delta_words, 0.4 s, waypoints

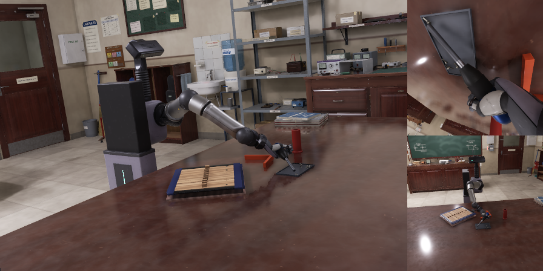R 312 454 1750, 99 -12 4, 10 96 25, 0, tips 14 41 102, 18 48 103, 4 35 103, -10 46 101. Base. Camera 526, -2 20 98, 99 11 0

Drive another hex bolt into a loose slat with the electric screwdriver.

R left 12 down 13 near 2 ccw 5t498508497i499494498m500496498r500500500 B500500500
